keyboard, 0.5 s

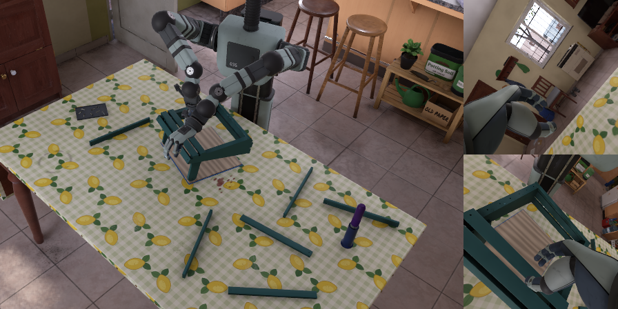R -86 1232 1473, -41 90 -14, 78 43 45, 29, tips 12 19 105, 20 61 106, 5 60 106, -8 34 55. L -132 1126 1174, -24 90 -36, 61 43 67, 30, tips 12 -18 105, 19 -60 106, 5 -61 105, -8 -34 55. Base. Camera 1449, 5 69 73, 100 -7 0

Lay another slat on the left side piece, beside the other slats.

R> a7 r33 w3 k1 e3 l1 L> x1
